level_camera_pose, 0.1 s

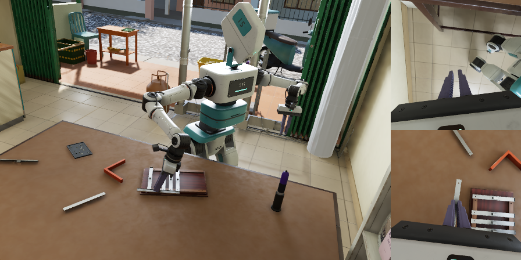R -91 844 1048, -34 94 0, -1 0 100, 7. L 603 795 1596, 0 100 0, -100 0 8, 15. Base. Camera 1703, 4 46 89, 100 -9 0
R477711512466594500499500600007 L651699649500600500400500508015 B500500500

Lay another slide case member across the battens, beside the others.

R476711513466594500500500600004 L651699648500600500400500509015 B500500493
